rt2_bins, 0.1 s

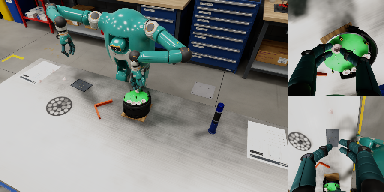R 342 -299 252, 0 1 -100, -100 4 0, 17, tips 0 -18 145, 12 17 146, -12 17 146. L 379 261 136, 8 8 -99, 44 89 11, 18, tips 0 18 146, 12 -17 147, -12 -17 147. Base. Camera 1307 725 1007, -68 -30 -67, -40 91 -1

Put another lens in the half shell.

0 128 128 128 128 128 128 220 128 128 128 128 128 128 128 128 128 128 128 132 128 128 128 218 128 128 128 128 128 128 128 128 128 128 128 128
